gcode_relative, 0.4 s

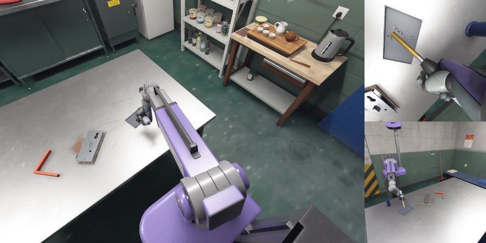R 603 -2 95, 5 92 -40, -29 -37 -88, 0, tips 36 65 102, 19 31 74, 6 29 74, -8 26 69, -20 27 70. Base. Head -38 55. Camera 13 126 894, 45 -35 -82, -61 -79 0

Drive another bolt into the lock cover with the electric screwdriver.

G91 G1 X1.4 Y2.6 Z-4.3
M100 (middle) 0.0 -0.1 1.2
M100 (ring) -1.2 0.0 -1.0
